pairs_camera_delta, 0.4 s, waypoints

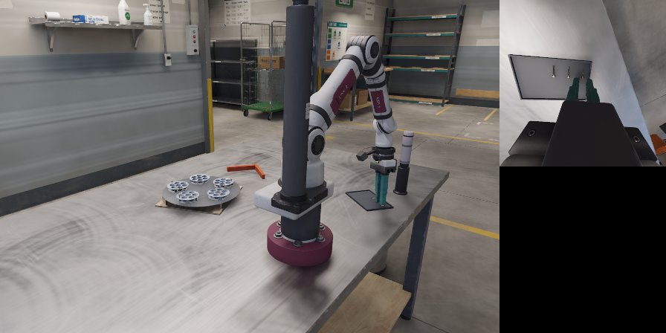R 427 108 1150, 3 97 23, 23 21 -95, 13. Camera 510, -1 -94 -33

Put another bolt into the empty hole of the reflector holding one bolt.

position x=+1 y=+12 z=+4 rotation rx=+0.0 ry=+0.0 rz=-0.1
